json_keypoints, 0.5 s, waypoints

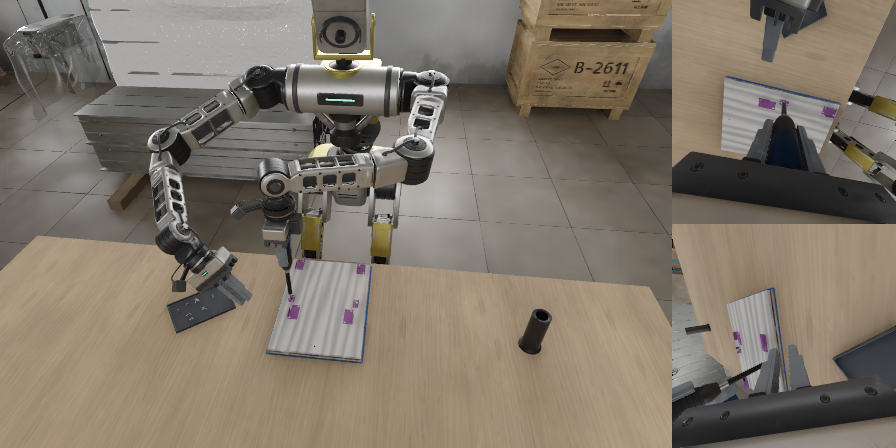R 519 -172 826, 10 68 -73, 13 -73 -67, 13. L 466 -74 924, 0 0 -100, -100 -4 0, 31. Base. Camera 1140 176 1590, -76 -15 -63, -17 99 -3
{"right": {"points": [506.4, -253.1, 913.0, 516.8, -159.3, 837.1, 521.1, -183.8, 814.8]}, "left": {"points": [466.0, -74.0, 1043.9, 440.4, -75.1, 924.0, 491.1, -73.2, 923.8]}, "base": [0.0, 0.0, 0.000]}

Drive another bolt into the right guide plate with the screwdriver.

{"right": {"points": [514.8, -261.1, 937.7, 532.5, -216.0, 826.6, 508.2, -237.7, 819.0]}, "left": {"points": [465.7, -73.9, 1045.1, 455.5, -74.5, 925.1, 475.8, -73.7, 925.1]}, "base": [-0.1, 0.0, 0.000]}
